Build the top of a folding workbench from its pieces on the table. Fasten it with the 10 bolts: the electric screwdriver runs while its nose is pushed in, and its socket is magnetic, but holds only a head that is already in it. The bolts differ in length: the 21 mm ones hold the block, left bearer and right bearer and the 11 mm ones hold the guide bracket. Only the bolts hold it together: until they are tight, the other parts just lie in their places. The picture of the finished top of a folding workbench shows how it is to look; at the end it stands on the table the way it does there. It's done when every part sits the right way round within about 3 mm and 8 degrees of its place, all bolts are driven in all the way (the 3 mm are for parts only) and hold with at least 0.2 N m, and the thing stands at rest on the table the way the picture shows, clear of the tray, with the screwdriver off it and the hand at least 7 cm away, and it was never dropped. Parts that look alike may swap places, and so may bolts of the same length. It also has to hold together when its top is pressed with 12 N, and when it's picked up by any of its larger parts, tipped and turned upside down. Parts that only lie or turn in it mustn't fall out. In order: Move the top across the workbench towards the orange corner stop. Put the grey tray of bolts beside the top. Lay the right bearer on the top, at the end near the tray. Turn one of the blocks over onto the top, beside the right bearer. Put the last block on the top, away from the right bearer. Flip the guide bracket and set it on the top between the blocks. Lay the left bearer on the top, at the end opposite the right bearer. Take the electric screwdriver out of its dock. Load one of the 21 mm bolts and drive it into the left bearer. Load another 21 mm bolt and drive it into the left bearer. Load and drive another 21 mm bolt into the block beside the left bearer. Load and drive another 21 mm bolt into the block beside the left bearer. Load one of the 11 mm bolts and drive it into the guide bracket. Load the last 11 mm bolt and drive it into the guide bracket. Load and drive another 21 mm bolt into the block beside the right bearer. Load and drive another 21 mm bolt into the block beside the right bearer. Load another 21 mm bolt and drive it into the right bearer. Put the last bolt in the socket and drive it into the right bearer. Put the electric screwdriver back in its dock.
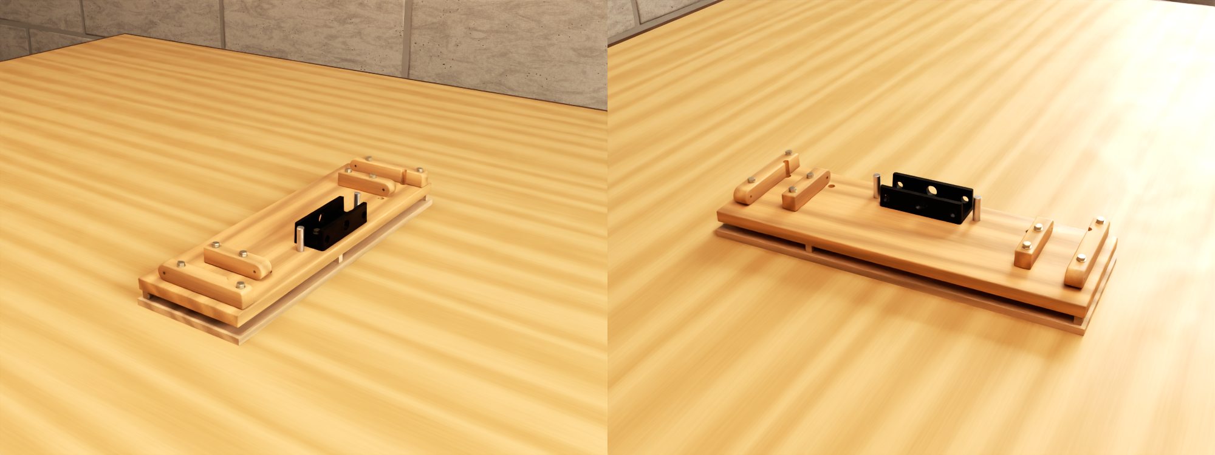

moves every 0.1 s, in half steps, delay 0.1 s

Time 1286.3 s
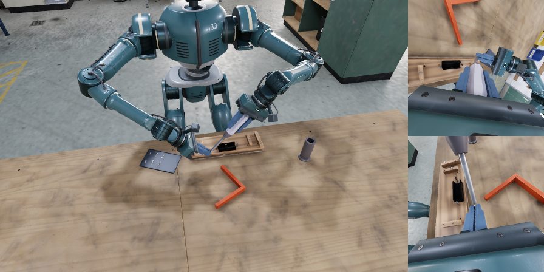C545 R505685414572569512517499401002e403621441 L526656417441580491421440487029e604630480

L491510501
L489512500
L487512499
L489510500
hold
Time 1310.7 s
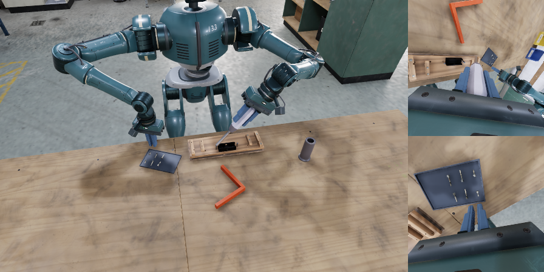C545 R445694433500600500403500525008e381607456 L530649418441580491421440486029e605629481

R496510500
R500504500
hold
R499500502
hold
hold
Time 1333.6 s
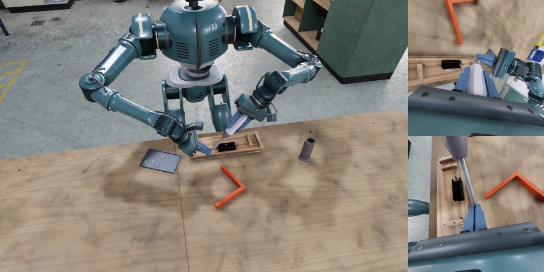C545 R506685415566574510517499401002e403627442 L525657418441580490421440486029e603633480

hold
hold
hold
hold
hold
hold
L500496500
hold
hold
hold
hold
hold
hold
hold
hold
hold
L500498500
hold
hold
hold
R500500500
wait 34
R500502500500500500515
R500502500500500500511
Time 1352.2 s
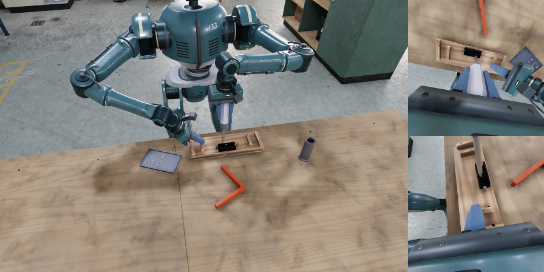C545 R499691434566574510516499401000e393626447 L519656431500600500402500483029e586614463

L501510498
L499508497
L498508499
L498508499
L498506499
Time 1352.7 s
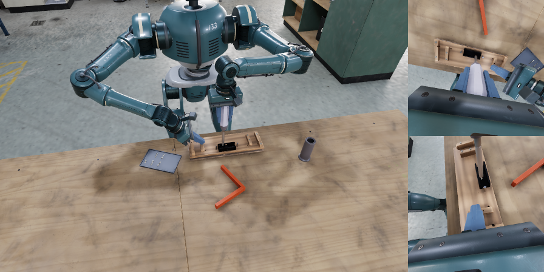C545 R499691434566574510516499401000e393626447 L519658430500600500402500483029e586615463

L500504500
L500504500
L500506500
L500506500
L499506502
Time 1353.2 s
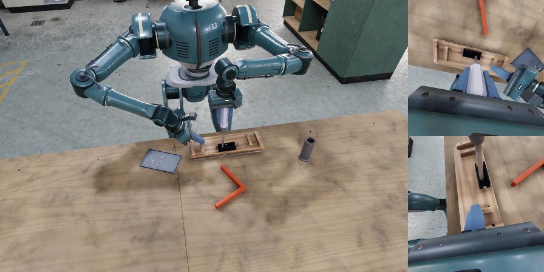C545 R499691434566574510516499401000e393626447 L519660430500600500402500483029e586616463

L500504500
L500504500
L500504500
L500504500
hold
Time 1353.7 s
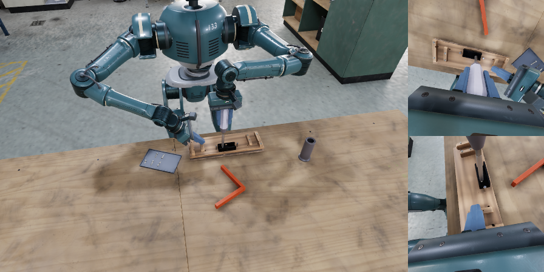C545 R499691434566574510516499401000e393626447 L519662430500600500402500483029e586617463

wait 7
L500500500
L500504500
L500508500
L500508500
L500510500
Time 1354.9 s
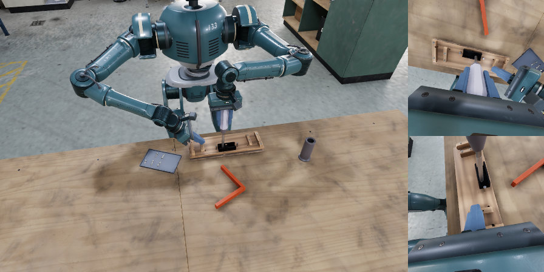C545 R499691434566574510516498401000e393626447 L519662430500600500402500483029e586617463

hold
hold
L500508500
hold
hold
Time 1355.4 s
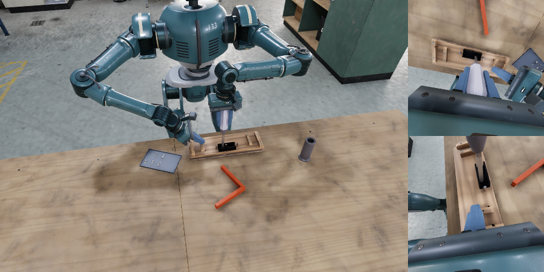C545 R499691434567574510516498401000e393626447 L519663430500600500402500483029e586617463

L500510500
hold
hold
hold
hold
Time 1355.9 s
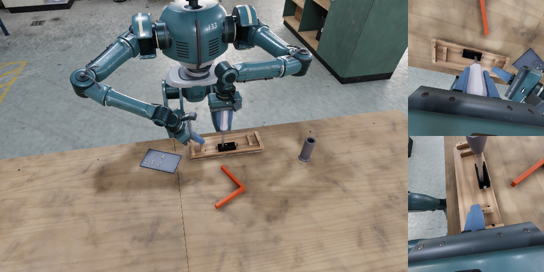C545 R499691434567574510516498401000e393626447 L519663430500600500402500483029e586617463

L500508500
L500510500
hold
hold
hold
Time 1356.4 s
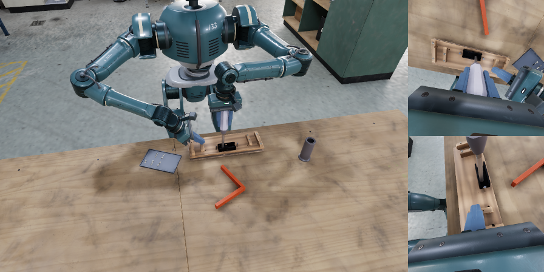C545 R499691434566574510516498401000e393626447 L519663430500600500402500483029e586618464

hold
L500510500
hold
hold
hold
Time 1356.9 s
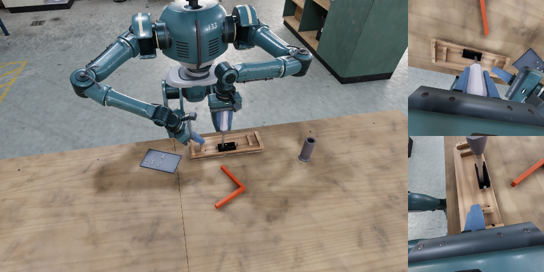C545 R499691434566574510516498401000e393626447 L519663430500600500402500483029e586618464

hold
hold
L500510500
hold
hold
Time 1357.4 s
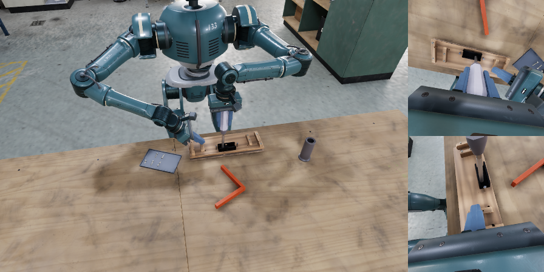C545 R499691434566574510516498401000e393626447 L519664430500600500402500483029e586618464

hold
hold
L500510500
hold
hold
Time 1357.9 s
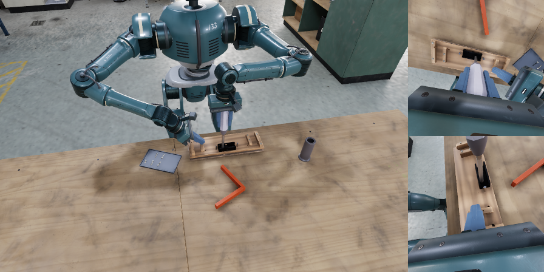C545 R499691434566574510516498401000e393626447 L519664430500600500402500483029e586618464

hold
hold
L500510500
hold
hold
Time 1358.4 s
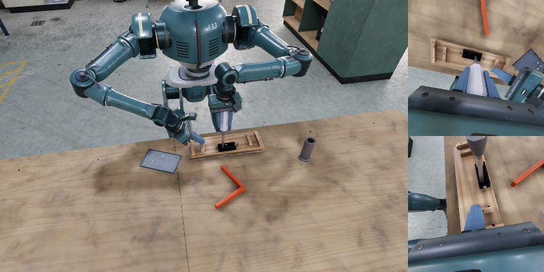C545 R499691434566574510516498401000e393626447 L519664430500600500402500482029e586618464

hold
hold
L500510500
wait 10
Le496532500
hold
hold
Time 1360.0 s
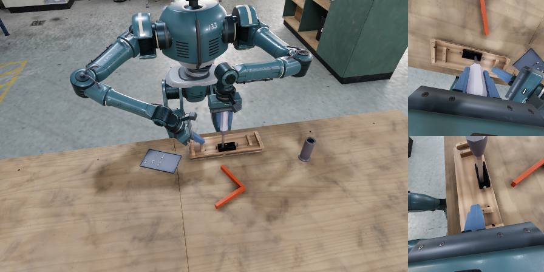C545 R499691434567574510516498401000e393627447 L519664430500600500402500483029e585621463

L500510500
hold
hold
L500506500
L500502500
L500494500
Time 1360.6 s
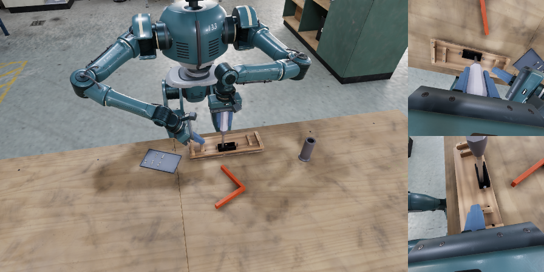C545 R499691434566574510516498401000e393627447 L519664430500600500402500483029e585621463

L498486499
L498474499
L500460500e499468497
L502466501e503462499
L503476499
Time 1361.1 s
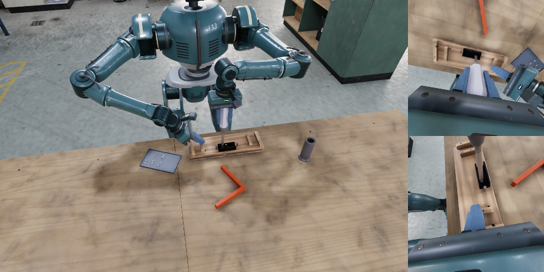C545 R499691434566574510516499401000e393626447 L519658430500600500402500483029e586616463

R498498499 L507484494499500508500
R496490498499498502500 L512486488497500518500
R487478495495494507500 L522488479495500533500e552514535
R474470489490488509514 L532484470492500544500
R453468482481478514506 L542478463490500554500
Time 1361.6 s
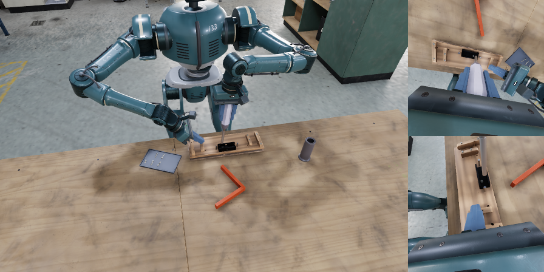C545 R497687433564576510519497402000e392623447 L522654427483598497403483483029e595618470

R434470477474468520507 L543478460490500559500
R415474471470460524500 L536480465492500551500
R402482465469454528504 L525486476493500538500
R394492462470452531500 L511494485494500524500
R394502462472450531503e480472516 L504500491
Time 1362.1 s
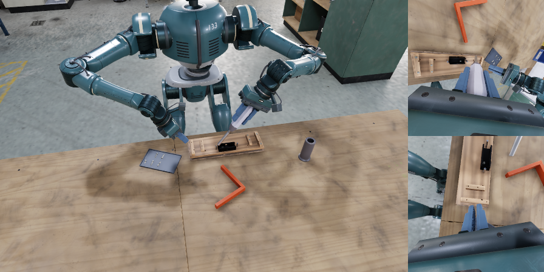C545 R477681426544589507552481417005e384615452 L531649419443582491420442486029e606627482

R398514464475448533500 L497504497
R402524465479446535500 L496502498499500502500
R404534466482446533500
R407540468485450531500
R422542474491458527500
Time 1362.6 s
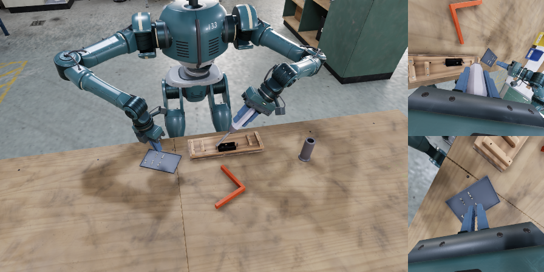C545 R451687417514599502588488455007e381613455 L531650418441580490421440487029e606627482

R439540479493468521500
R465532485495480513500 L500500500
R482522492497490507500
R495510496498496504500
hold
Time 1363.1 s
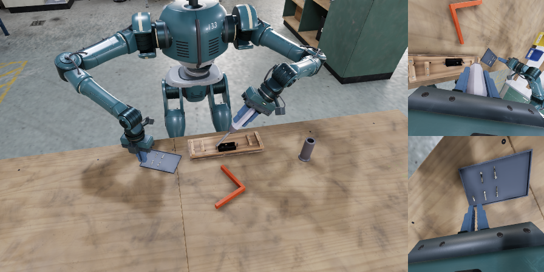C545 R439695413500600499597499475007e382614455 L530650418441580490421440487029e606627482

R500500500
hold
hold
R502500501
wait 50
R499502502
R501508503
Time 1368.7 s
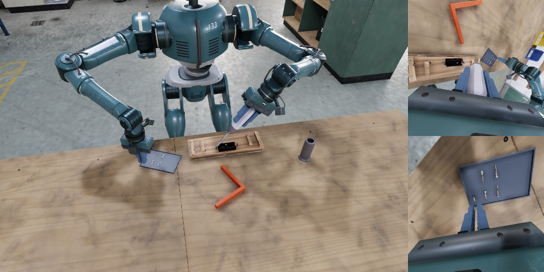C545 R439695413500600499597499475007e382615455 L530650418441580490421440487029e606627482

R501516507
R504522510
R503524512
R503520508
R500516504
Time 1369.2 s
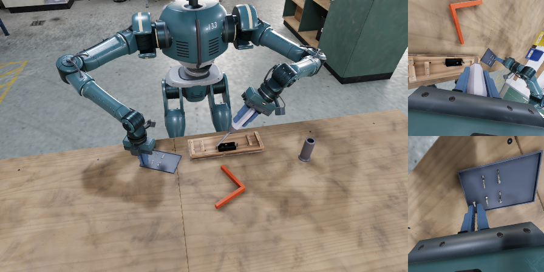C545 R440700415500600499597499475007e382617454 L530650418441580490421440487029e606627482

R499510502
R500506500e504496495
hold
hold
hold
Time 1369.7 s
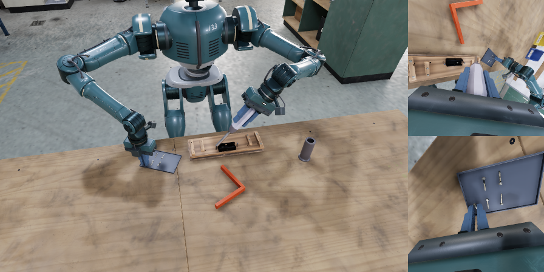C545 R440701415500600499597500475007e383616454 L530650418441580490421440487029e606628482

hold
hold
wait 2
R500504500500500500493
hold
hold
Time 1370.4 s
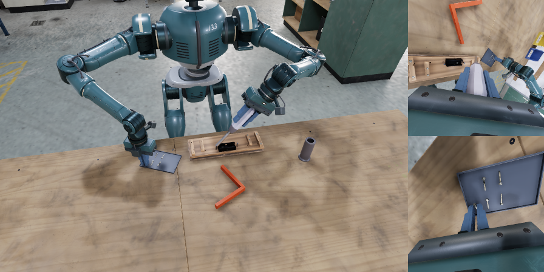C545 R440701415500600499597500475002e383616454 L530650418441580490421440487029e606628482

hold
hold
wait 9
R498498499
R500490500
R509476499502504496500
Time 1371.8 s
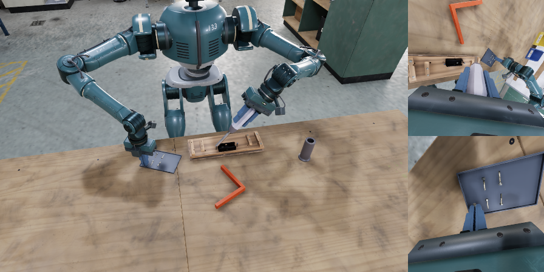C545 R440701415500600499597500475002e383616454 L530650418441580490421440487029e606628482

R520460500500510494500
R535448500503520488500
R549440501508530482500
R567436500510540476500
R582438502512546472500
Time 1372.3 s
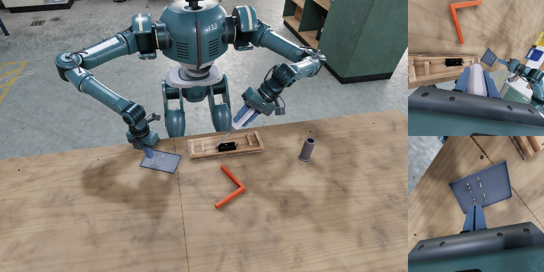C545 R451687415513599502588489454002e383613454 L530650418441580490421440487029e606628482

R594450503515548469500
R602466504519548469500e526500479
R606482501521548470500
R608494496523548471500
R609506494528546470500
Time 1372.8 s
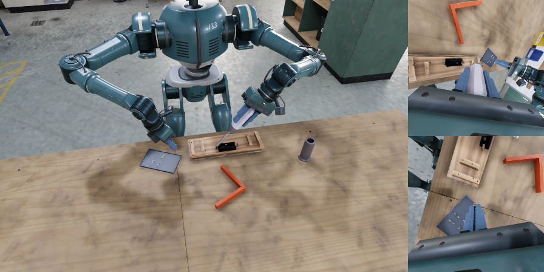C545 R478679415541591507556481419002e391614448 L530650418441580490421440487029e606627482

R608514496529544471500
R599520496529542473500e544534477
R587522495527536477500
R566520497521528481500
R548516499514520487500
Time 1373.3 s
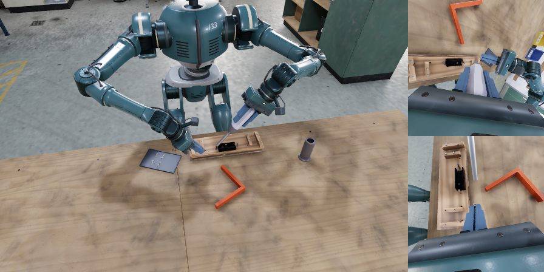C545 R502683414563577511522496402002e402623442 L531650418441580490421440487029e606627482

R526510500509512493500
R509504499503504497500
R500502500
hold
hold
hold
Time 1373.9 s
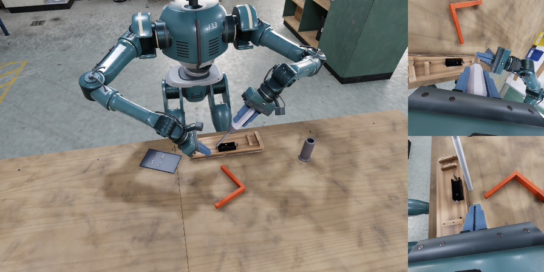C545 R505685414566575510517499401002e404626442 L530650418441580490421440487029e606627482

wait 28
L497500501
L491508501
L483516499
L479522498
L481520499
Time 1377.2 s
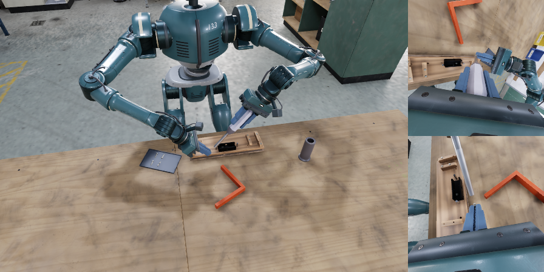C545 R505685414566575510517499401002e404626442 L527653418441580490421440487029e605629481

L487514499
R500498500 L491508501
L496506500
L496504500
L498502499
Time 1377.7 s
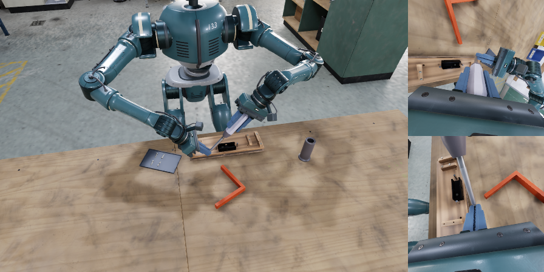C545 R505685414566575510517499401002e404625442 L525656418441580490421440487029e604630481

L498502499
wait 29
L497502501
L496504500
L492508499
L490512498
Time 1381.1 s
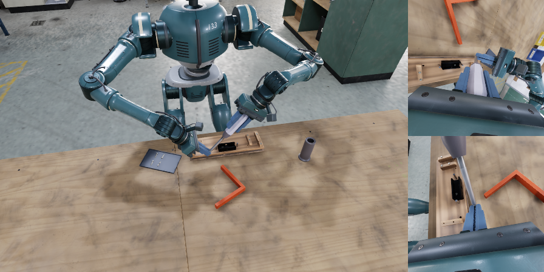C545 R505685414565575510517499401002e404625442 L525657417441580490421440487029e604630480

L490510498
L492508499
hold
L496502500
L497498501
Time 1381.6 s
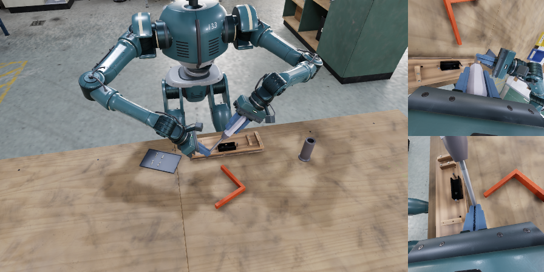C545 R505685414565575510516499401002e404625442 L524658417441580490421440486029e603630480

L499494502
L499494502
hold
hold
hold
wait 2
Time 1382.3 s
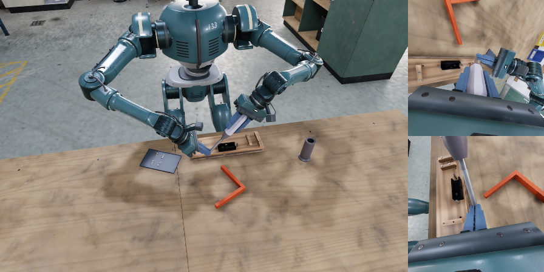C545 R505685414566575510517499401001e404625442 L525657417441580490421440486029e603630480

hold
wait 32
R502500501500500500514
R502500501500500500512
hold
L500498500
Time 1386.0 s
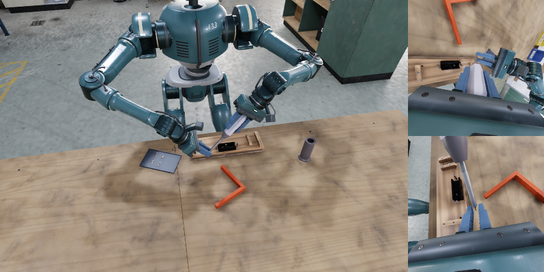C545 R505684414566575510517499401013e404625441 L524657417441580490421440487029e603630480

R497500501 L502496501
R494496500 L504494502
R489490500 L506490500
R486484498 L510484502
R484482497 L512484503
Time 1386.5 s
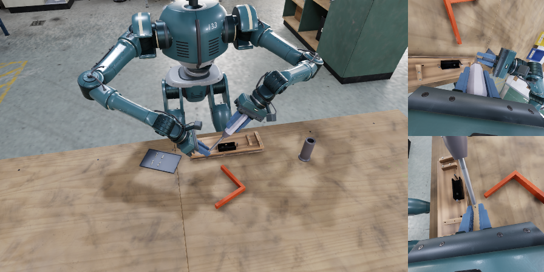C545 R503683414566575510517499401013e402624442 L525655417441580490421440487029e604630480

R486484498 L510486502
R493490501500500500496 L508490501501500498500
R502498512 L505494504502500490500
R513506527 L502496510504500480500
R524514545 L500494515506500466500
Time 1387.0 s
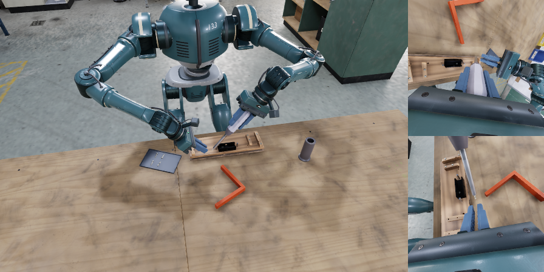C545 R503681416566575510516499401008e400623443 L527653419447584491417446486029e604627479

R533520561500500500492 L501492522506500455500
R537522576e516494492 L502486531508500445500
R539524582 L502486536510500446500
R537528576 L500490535509500452500
R529532564 L500498530507500464500
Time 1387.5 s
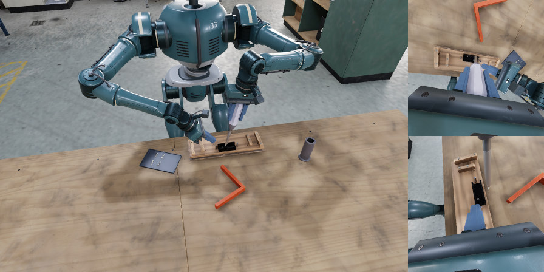C545 R512687435566575510516499401000e405623441 L528651426489599498402489483029e594614469

R522532546 L500506522503500477500
R514530530e518510494 L498512514502500490500
R507524514 L497514507
R503518503 L497512501
L498508499500500500500
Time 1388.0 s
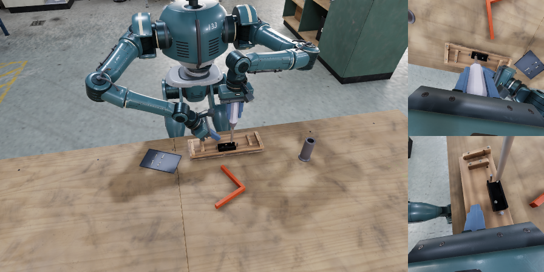C545 R516694442566575510517499401000e409626439 L527654430500600500401500483029e591614467

R500504500
R500504500
hold
hold
hold
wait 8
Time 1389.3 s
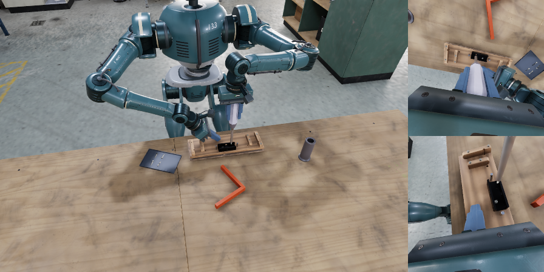C545 R516694442566574510517499401000e409626439 L527655430500600500401500483029e591614467

hold
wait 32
L500500500
L500502500
L500506500
L500508500
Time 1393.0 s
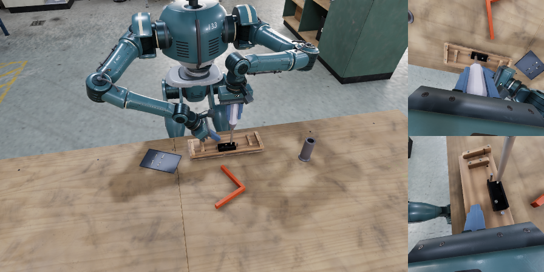C545 R516694442566574510517499401000e409626439 L527655430500600500401500483029e591614467

L499510502
L497510501
L498508499
L498506499
L500506500
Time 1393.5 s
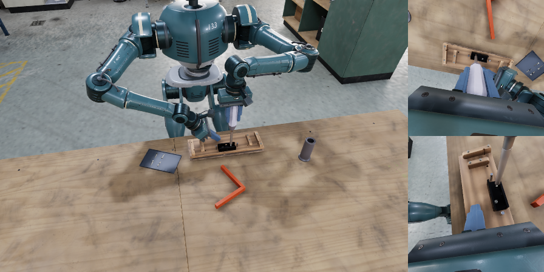C545 R516694442566574510517499401000e409626439 L527658430500600500401500483029e591616467

L500506500
L500506500
L500506500
L500504500
L501504498
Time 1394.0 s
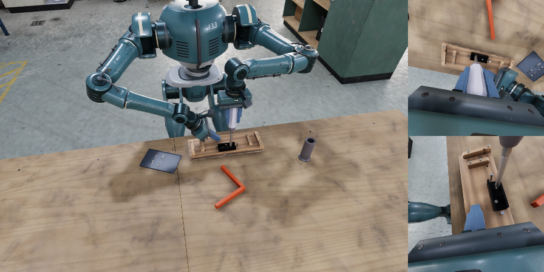C545 R516694442566574510517499401000e409626439 L527660430500600500401500483029e591617467

L501504498
L500504500
L500506500
hold
L500506500
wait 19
L501502498
L501498498
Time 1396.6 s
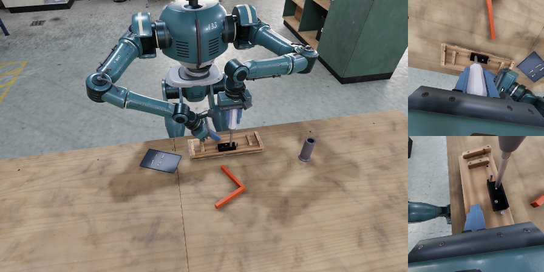C545 R516694442566574510517499401000e409626439 L527661430500600500401500483029e591617467

L501496498
L501496498
L500496500
L500500500
L500502500
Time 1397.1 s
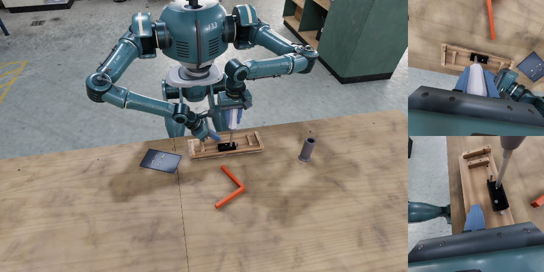C545 R516694442566574510517499401000e409626439 L527660429500600500401500483029e591617467

L500504500
L500504500
hold
L500500500
hold
